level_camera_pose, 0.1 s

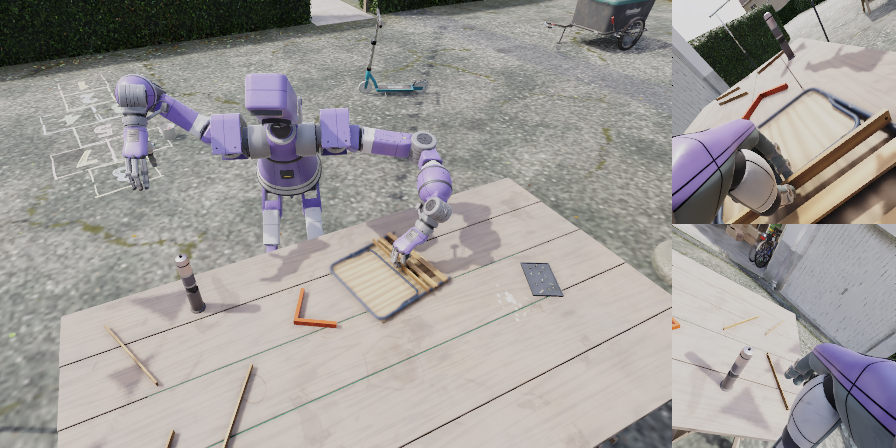R -557 682 1044, 0 100 0, 9 0 -100, 96, tips 15 -12 123, 21 106 124, 4 106 125, -13 107 122. L 208 1029 1017, -8 100 -5, 85 9 52, 0, tips 16 -42 123, 23 -57 125, 6 -57 125, -10 -43 56. Base. Camera 1063, -1 64 76, 100 1 0
R361671511500600500509500400096t500500500i500500500m500500500r500500500 L552757504492600495585509552000t500500500i500500500m500500500r500500500 B500500500

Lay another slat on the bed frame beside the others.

Lt501488495i498507497m500506498r500501501
